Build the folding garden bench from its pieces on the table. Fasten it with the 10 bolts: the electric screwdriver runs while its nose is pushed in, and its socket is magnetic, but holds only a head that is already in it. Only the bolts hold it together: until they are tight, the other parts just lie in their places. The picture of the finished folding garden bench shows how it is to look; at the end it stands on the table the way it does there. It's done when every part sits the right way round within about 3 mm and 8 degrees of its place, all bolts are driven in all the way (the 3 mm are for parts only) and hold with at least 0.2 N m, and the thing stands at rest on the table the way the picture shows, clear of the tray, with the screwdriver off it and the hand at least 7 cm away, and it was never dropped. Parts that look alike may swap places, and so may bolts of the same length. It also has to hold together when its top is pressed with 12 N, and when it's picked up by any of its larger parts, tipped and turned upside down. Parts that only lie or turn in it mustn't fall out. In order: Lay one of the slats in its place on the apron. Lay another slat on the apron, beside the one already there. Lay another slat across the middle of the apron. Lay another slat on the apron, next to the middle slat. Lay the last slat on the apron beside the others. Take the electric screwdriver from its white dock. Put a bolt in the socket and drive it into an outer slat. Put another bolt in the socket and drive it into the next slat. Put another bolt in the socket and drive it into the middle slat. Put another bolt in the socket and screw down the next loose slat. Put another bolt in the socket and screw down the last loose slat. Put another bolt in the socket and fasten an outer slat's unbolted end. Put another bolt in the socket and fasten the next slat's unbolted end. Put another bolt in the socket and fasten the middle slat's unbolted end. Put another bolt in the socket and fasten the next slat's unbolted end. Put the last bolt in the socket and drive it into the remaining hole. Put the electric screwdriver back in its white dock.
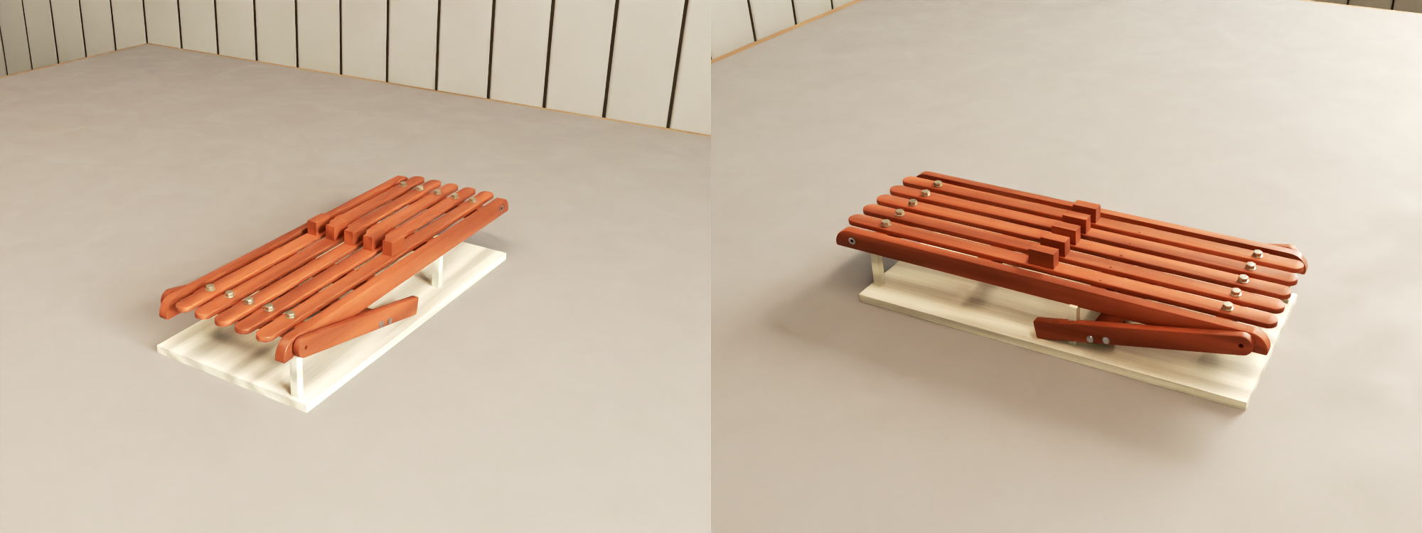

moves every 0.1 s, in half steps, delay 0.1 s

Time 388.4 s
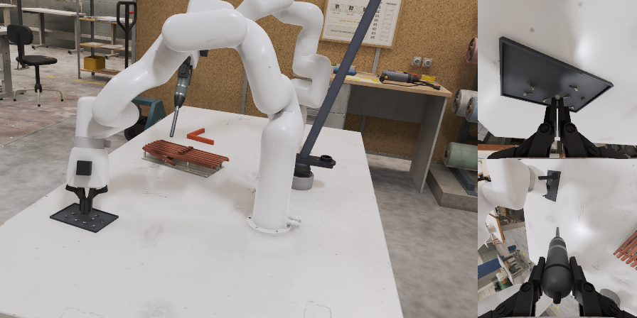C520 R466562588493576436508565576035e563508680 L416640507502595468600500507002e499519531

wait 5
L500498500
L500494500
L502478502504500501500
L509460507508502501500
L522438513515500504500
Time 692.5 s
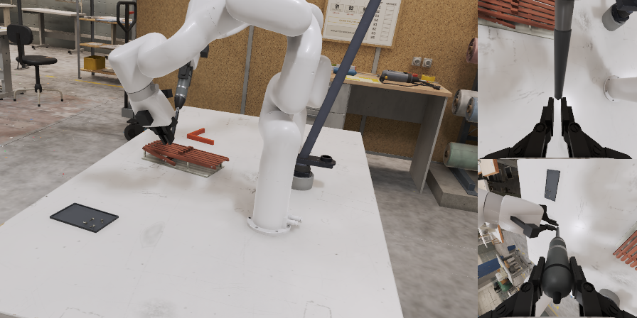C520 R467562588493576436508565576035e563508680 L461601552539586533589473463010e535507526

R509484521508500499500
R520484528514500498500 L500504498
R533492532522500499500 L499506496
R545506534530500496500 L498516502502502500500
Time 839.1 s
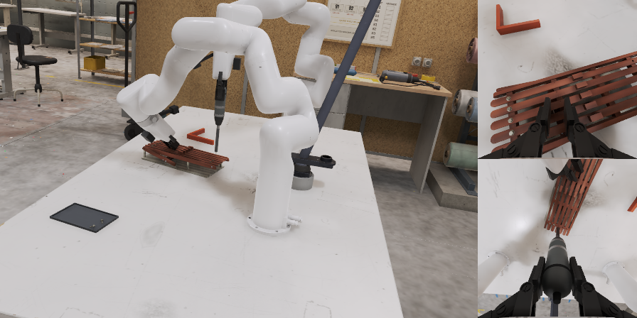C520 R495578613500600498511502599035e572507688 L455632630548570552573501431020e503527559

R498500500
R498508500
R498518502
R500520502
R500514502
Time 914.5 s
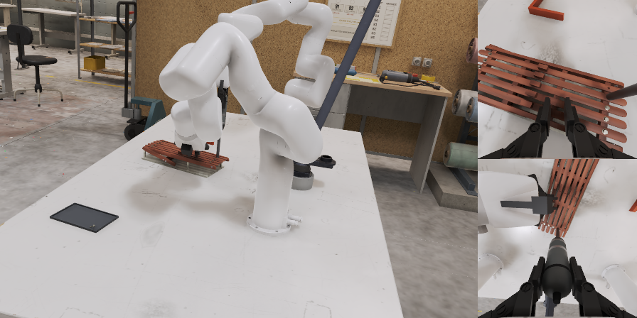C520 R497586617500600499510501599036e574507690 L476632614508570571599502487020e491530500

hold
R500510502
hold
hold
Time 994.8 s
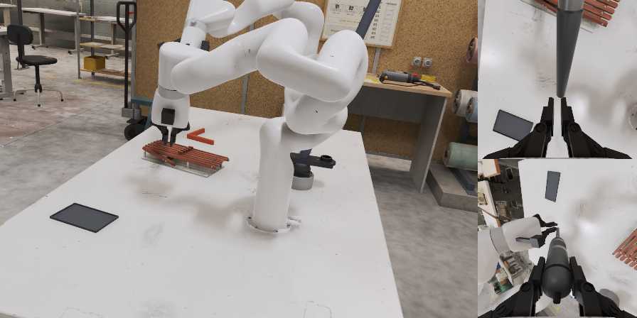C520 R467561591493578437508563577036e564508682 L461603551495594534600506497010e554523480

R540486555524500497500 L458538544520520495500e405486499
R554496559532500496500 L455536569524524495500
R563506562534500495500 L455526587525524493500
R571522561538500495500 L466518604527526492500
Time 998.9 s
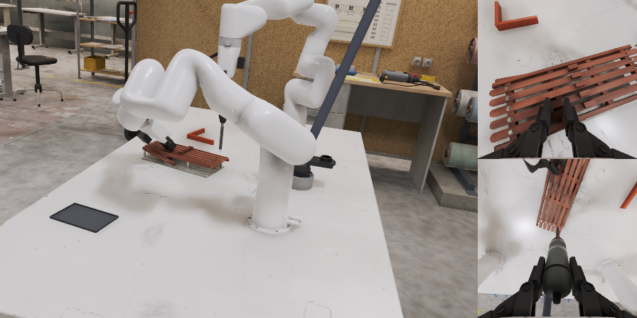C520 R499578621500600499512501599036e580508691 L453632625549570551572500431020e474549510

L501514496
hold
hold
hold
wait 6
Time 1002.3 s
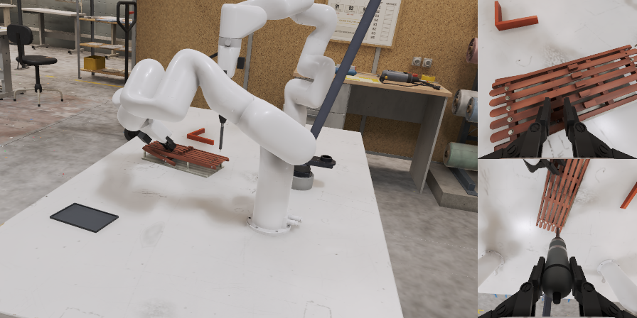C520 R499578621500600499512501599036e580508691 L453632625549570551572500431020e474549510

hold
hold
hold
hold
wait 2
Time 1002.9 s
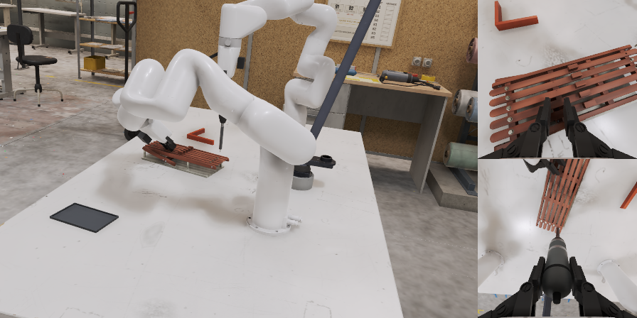C520 R499578621500600499512501599036e580508691 L453632625549570551572500431020e474549510

hold
hold
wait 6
R500500500
R500508500
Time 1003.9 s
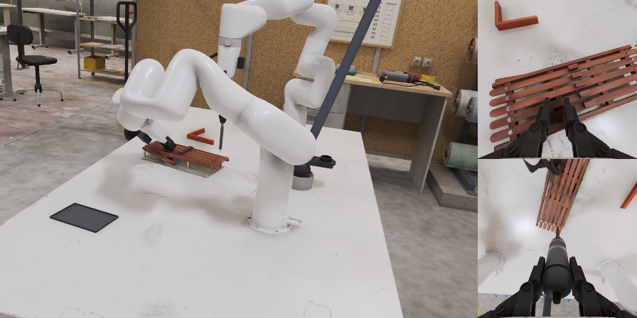C520 R499579621500600499512501599036e580508691 L453632625549570551572500431020e474549510

R500518500
R500520500
R500514500
R500508500
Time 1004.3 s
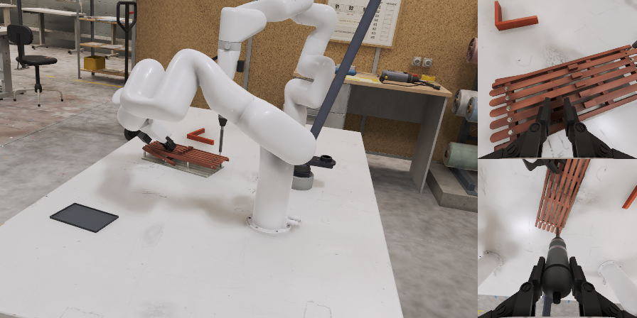C520 R499582621500600499512501599036e579508691 L453632625549570551572500431020e474549510

R500506502
R500504500
R500502500
R500502500
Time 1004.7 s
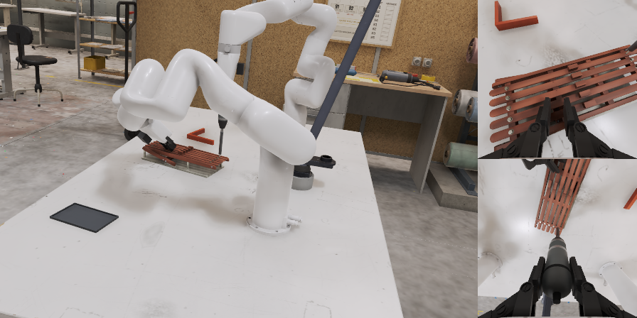C520 R499584621500600499512501599036e579508691 L453632625549570551572500431020e474549510

R500502500
hold
hold
hold
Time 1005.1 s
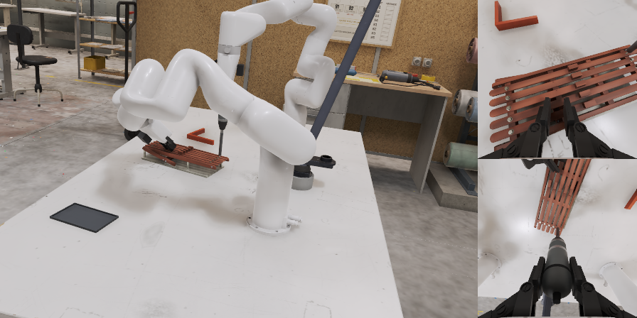C520 R499584621500600499512501599036e579508691 L453632625549570551572500431020e474549510

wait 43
R500500500
R498502500
R500504500
R500502500
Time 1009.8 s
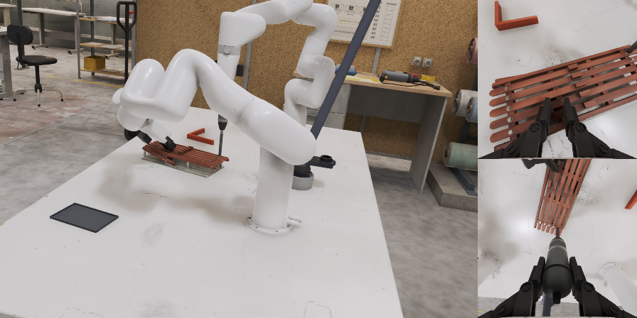C520 R499585621500600499512501599036e579508691 L453632625549571551572500431020e474549510

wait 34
R500502500
R500504500
R500508500
R500510500
R500512500
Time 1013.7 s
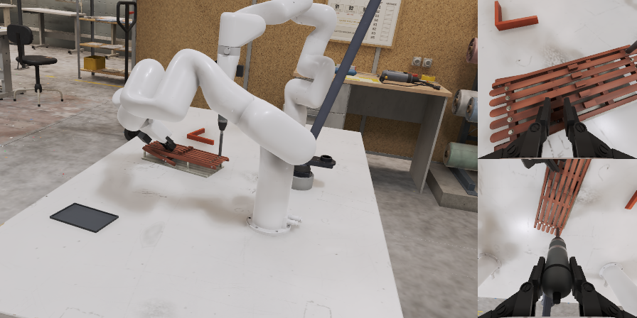C520 R499585621500600499512501599036e579508691 L453632625549571551572500431020e474549510

hold
R500510500
hold
R500510502
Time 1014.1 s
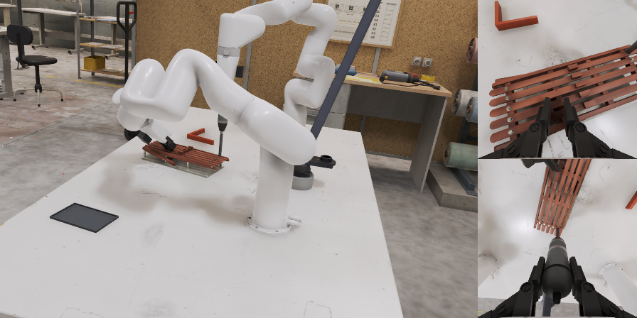C520 R499586621500600499512501599036e578507690 L453632625549571551572500431020e474549510

hold
hold
hold
R502510500
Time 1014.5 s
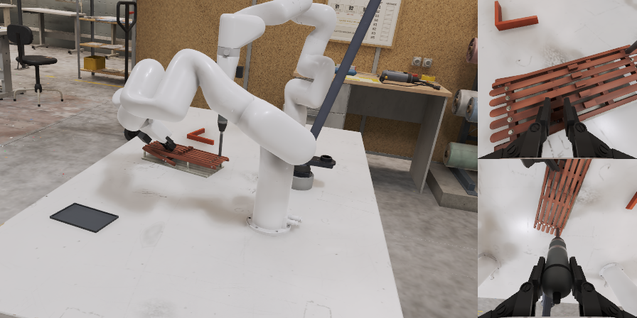C520 R499586621500600499512501599036e579507690 L453632625549571551572500431020e474549510

hold
hold
hold
hold
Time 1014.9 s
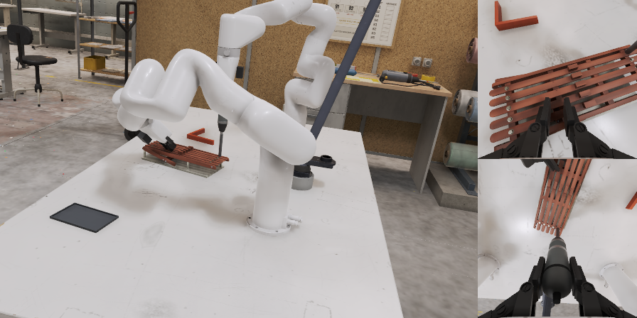C520 R499586621500600499512501599036e579507690 L453632625549571551572500431020e474549510

hold
hold
R500510500
hold
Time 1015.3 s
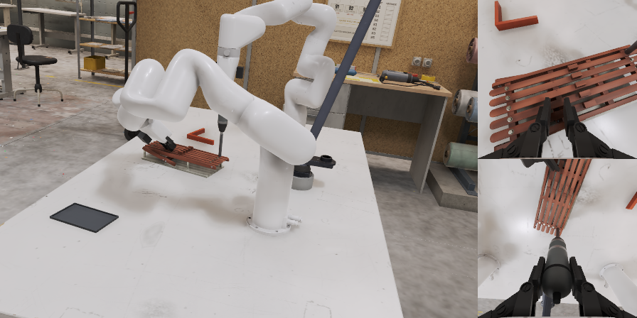C520 R499587621500600499512501599036e579507690 L453632625549571551572500431020e474549510

hold
hold
hold
hold
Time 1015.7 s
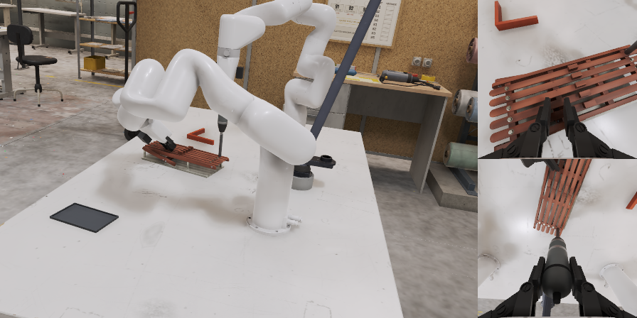C520 R499587621500600499512501599036e578507690 L453632625549571551572500431020e474549510

hold
R502510502
hold
hold
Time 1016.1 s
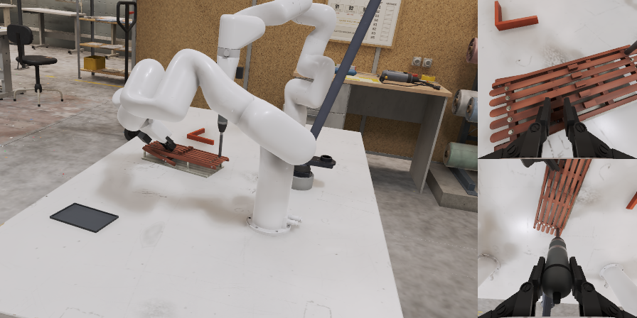C520 R499587621500600499512501599036e579508691 L453632625549571551572500431020e474549510

R500508500
R500510500
hold
hold
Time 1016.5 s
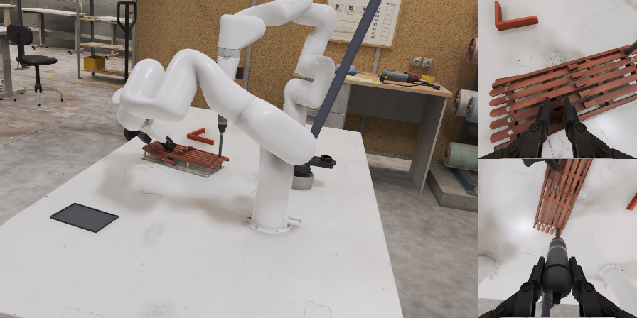C520 R499587621500600499511501599036e579507690 L453632625549571551572500431020e474549510

R500508500500500500500
hold
R500504502
R500494502
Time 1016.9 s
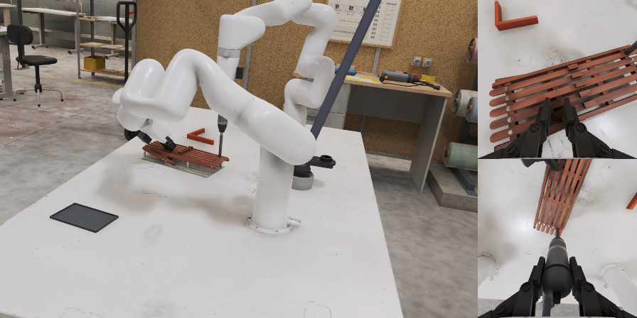C520 R499587621500600499511501599036e578507690 L453632625549571551572500431020e474549510

R500492502
hold
hold
hold
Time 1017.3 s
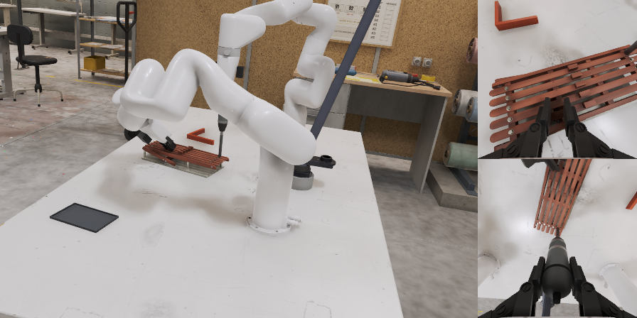C520 R499586621500600499511501599036e579508691 L453632625549571551572500431020e474549510

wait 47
R500496500
R500490500
R500484500
R500482500 L503510495
R500484502502500500500 L503502494
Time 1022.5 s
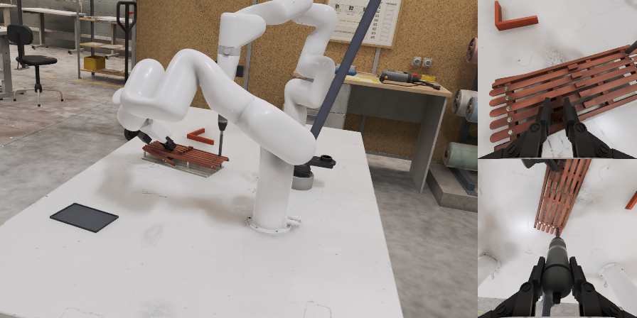C520 R499584621500600499512501599036e579508691 L453632625549571551572500431020e474549510

R501476506 L501488494
R500458516500504500500 L498466488500500500540e515476492
R503450538500508500500 L496442482
R506446560500510500500e531508534 L491430467
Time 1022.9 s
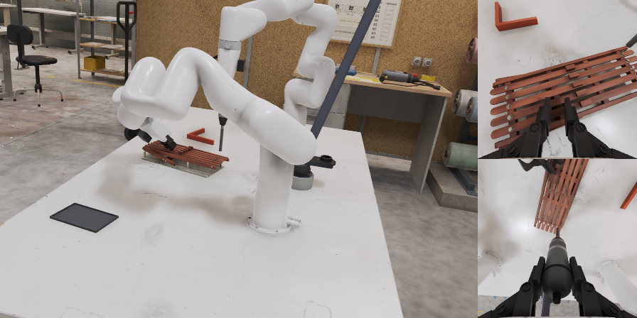C520 R499577625500600499514500599036e582508693 L453625623549571551572500431029e477544508

R512450577500514500500 L489430447
R520458590500516500500 L487430433
R527466597500516500500 L488438423
R530472603500518498500 L484442415
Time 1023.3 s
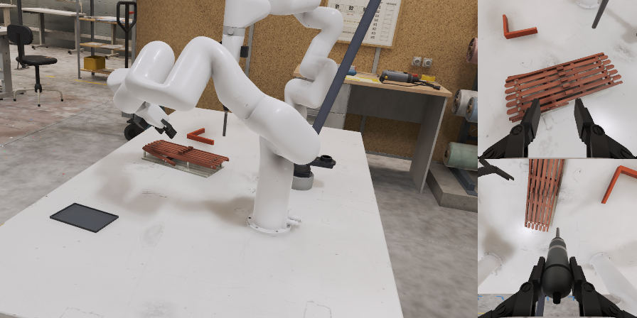C520 R502569641499600499523501597036e593512702 L451613612548571551573500431060e485538498

R532476605500518498500 L482444412
R534478602502518500500e559534532 L480450412e541480462
R536478602502518500500 L480452410
R538478602500518500500 L479452406
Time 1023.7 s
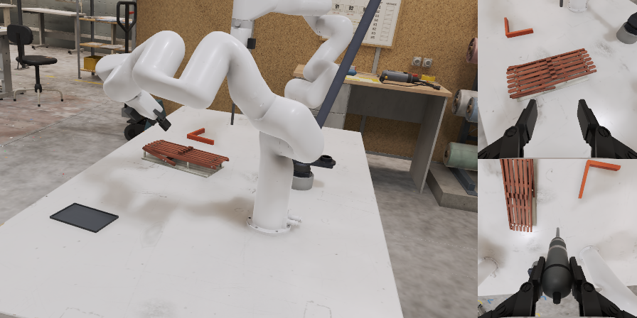C520 R509564662499600499536501593036e606519708 L447601593548571551573500431060e494533489

R538482604500516498500 L481454402
R538484602502516498500 L483456405
R542486603502518498500e545538506 L481458406
R544486601502518500500 L482462412
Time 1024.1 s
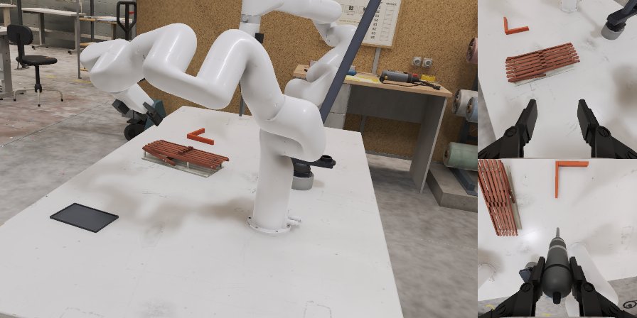C520 R517561684500600499547501588036e617528710 L443592573548571552573500431060e502532483

R542488601502518500500 L484470424
R544488605502518500500e535532493 L487476437
R544486605500518500500 L493484461
R546488601500516500500 L495494480
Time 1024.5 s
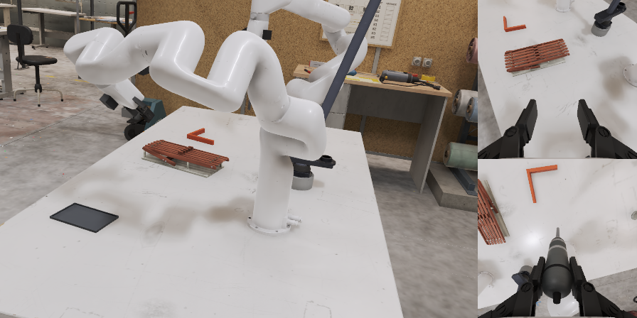C520 R528558709499600499559501580036e625535709 L440586558549571552573500431060e505532480

R546488599502516500500e521520491 L497498492
R548490598502518500500 L499500496
R548490600500518498500
R550492600500518498500e507508495
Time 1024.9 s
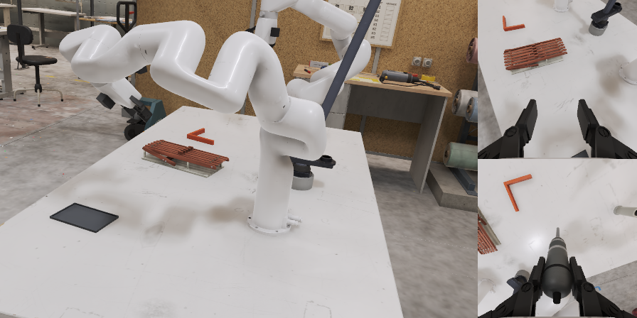C520 R537557727499600499568502574036e629538707 L440585557549571551572500431060e505533480

R550494602502518500500
R552496600502518500500
R552494598502516500500e500502500
R554496600502516500500
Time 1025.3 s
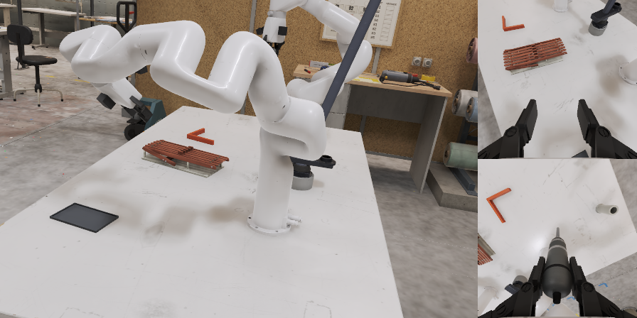C520 R548556748499600499576501564036e630540706 L440586557549571551572500431060e505533480

R556498597502518500500e497500506
R557500595502518498500
R557504595502518500500
R557508591502516500500e494498513
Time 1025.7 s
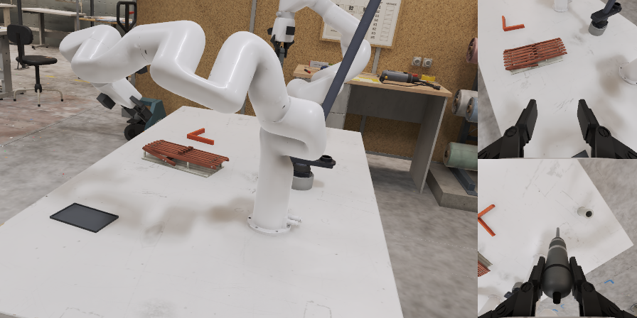C520 R560556768499600499584501554036e629539708 L440585557549571551572500431060e505533480

R560516589502518500500
R557522579500516500500
R549526564502514500500e501508510
R536526542502510500500
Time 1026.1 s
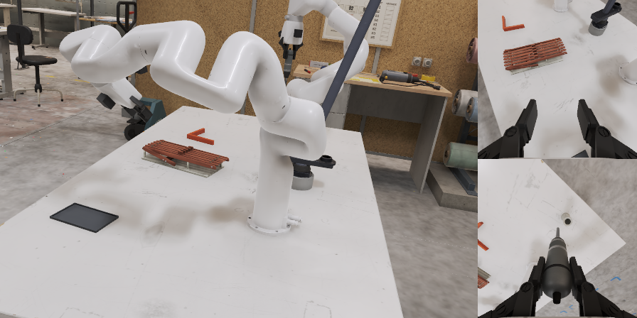C520 R572561786499600499590502543036e629541710 L440585557549571551572500431060e505533480

R521518523
R510510511
R501502504
hold
